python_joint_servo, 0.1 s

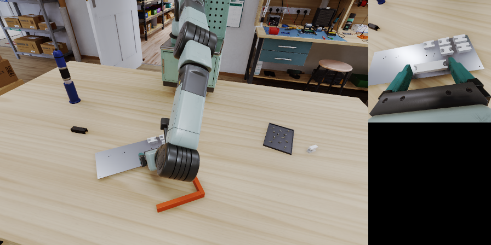R joints -17 93 -21 35 0 99 -28, 498 -8 790, -62 -46 -64, -60 80 0, 90. Camera 897 160 1247, -77 -16 -61, -23 97 3
arm.servo_j([-0.300, 1.617, -0.368, 0.609, -0.003, 1.734, -0.493])
arm.gripper.move(0.090)

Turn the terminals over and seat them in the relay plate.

arm.servo_j([-0.318, 1.519, -0.370, 0.742, -0.009, 1.691, -0.504])
arm.gripper.move(0.093)
